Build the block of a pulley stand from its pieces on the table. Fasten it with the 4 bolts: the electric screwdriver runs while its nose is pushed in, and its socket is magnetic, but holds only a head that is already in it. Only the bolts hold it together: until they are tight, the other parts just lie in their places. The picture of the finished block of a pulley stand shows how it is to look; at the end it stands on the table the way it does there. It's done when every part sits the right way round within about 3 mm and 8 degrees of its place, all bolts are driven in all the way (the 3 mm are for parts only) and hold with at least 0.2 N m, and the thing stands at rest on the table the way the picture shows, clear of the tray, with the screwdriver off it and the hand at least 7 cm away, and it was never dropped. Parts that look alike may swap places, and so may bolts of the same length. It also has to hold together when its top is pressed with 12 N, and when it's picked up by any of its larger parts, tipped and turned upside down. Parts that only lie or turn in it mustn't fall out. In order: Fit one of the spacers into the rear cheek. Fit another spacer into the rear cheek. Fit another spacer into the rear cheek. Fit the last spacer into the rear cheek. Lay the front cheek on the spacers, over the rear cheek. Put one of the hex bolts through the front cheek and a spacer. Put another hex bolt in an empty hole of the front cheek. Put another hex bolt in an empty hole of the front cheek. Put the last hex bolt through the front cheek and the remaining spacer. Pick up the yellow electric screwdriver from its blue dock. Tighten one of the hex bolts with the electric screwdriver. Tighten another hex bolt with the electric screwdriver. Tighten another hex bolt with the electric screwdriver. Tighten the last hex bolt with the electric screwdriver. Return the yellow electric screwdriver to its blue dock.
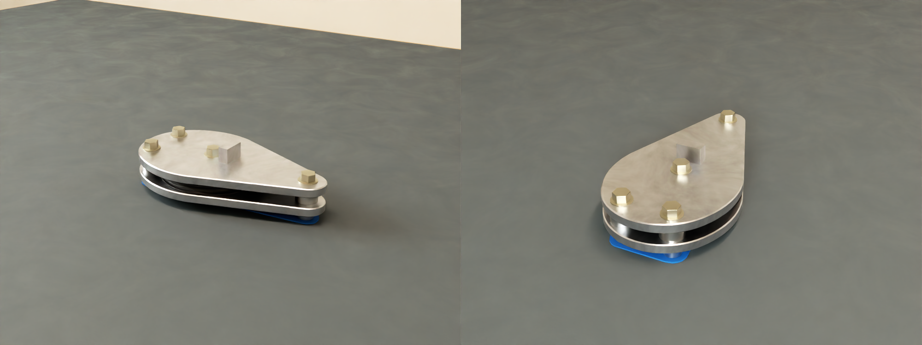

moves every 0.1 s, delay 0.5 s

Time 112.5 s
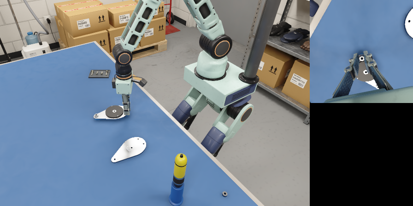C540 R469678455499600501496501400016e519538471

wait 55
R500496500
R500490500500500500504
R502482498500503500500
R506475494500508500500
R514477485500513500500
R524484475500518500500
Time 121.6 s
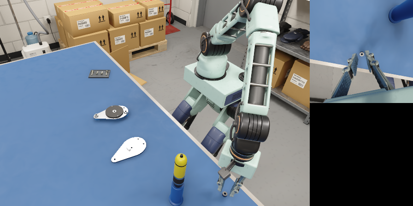C540 R557673354500600501414500552025e573552423

hold
hold
hold
hold
hold
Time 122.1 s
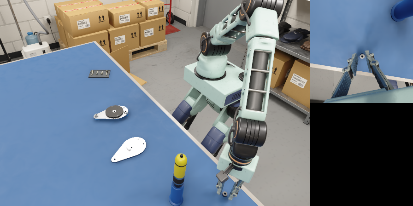C540 R557677353500600500415500553025e573554421

R500502501
R500503501
R500505501
R500505501
R500506500
R499505500
R500504500
R500503500
hold
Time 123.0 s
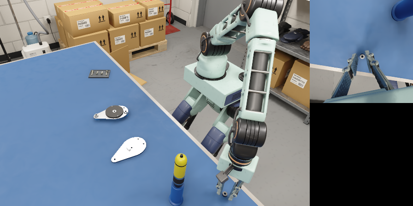C540 R558678354500600500415500553025e573554421

R500502500
R500502500
R500503500
R500503500
R500500500
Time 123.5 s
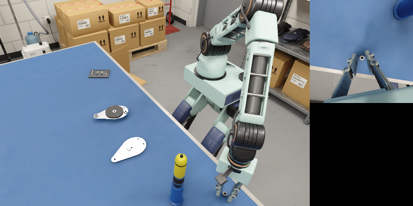C540 R557681354500600500415500553025e573555420

hold
hold
hold
hold
hold
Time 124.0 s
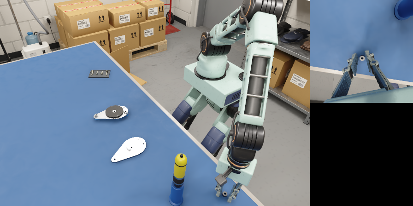C540 R557681354500600500415500553025e573556419

hold
R500501500
R500501500500500500487
hold
R499501500
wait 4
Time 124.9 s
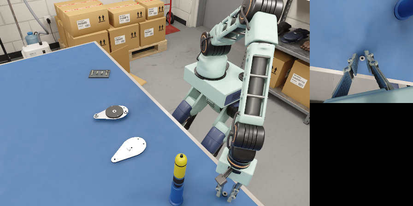C540 R558681354500600500415500553017e573556420

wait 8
R500499500
R500493500
R500485501500502500500
R500476502500508500500
R499472506500516500500
R495472517500523500500
R490477527500527500500
R483487535501529499500
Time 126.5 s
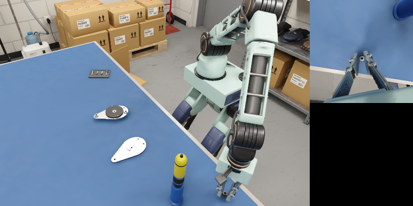C540 R557679354500600500415500553016e573555420

R477496538501530499500
R472501537501530500500
R470501536501529501500
R469501535501529500500
R468500535500529500500e496492512
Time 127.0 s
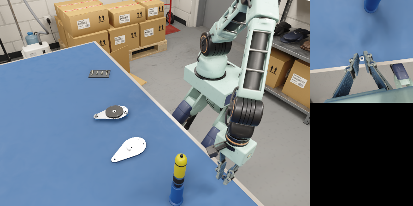C540 R555666363500600499441501581016e575545430

R467500536501530500500
R467500536501530501500
R467500535501529501500
R468499534501529500500
R468499534500530500500
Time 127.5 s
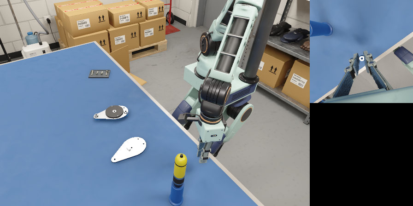C540 R540666383501600499493501600016e572538439

R469499534500530501500
R468500535501529501500
R467502535501529500500
R465502535501530500500
R466501534501530500500e489504493
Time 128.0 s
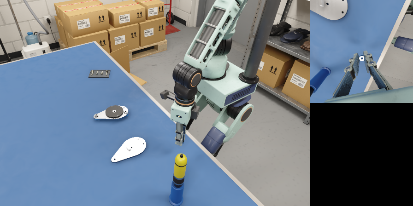C540 R522666402501600499548500588016e568534445

R468500533500529500500
R468500533500529501500
R466500535501530501500
R466500536501530500500
R467500535501529500500
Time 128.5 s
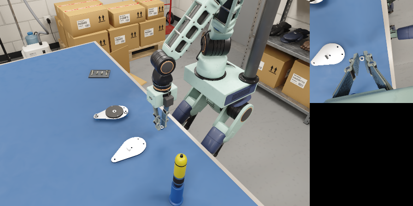C540 R505666422500600499588500548016e561534446

R468501534501529501500
R467500534500530501500
R468500534500529501500
R469501531500527501500e474516489
R472505526501525500500
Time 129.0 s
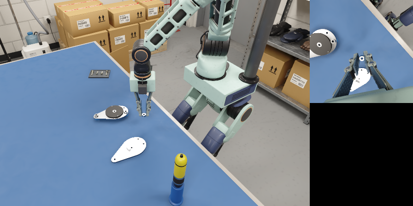C540 R487666441500600500600500494016e552536443

R479511519501521500500
R487516512500516501500
R494516506500509501500
R498513503
R500508501
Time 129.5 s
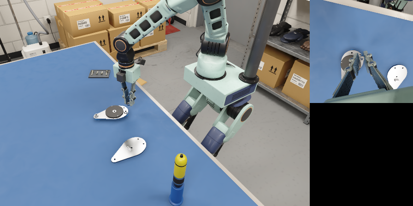C540 R471667459500600500583500443016e539543439

hold
hold
hold
hold
hold
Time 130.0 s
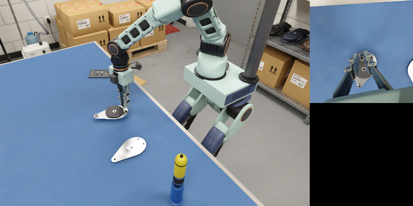C540 R466674464500600500570500428016e529551435

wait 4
R500501500
R500503500
R500504500
R500505500
R500505500
R500504500
hold
R500502501
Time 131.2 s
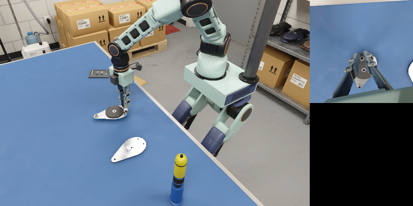C540 R466675464500600500570500428016e528551435

R500502501
R500502500
R500502500
R500500500
hold
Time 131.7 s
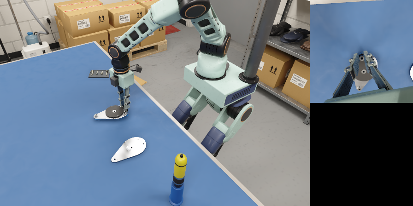C540 R466677464500600500570500428016e527552435

hold
hold
hold
hold
hold
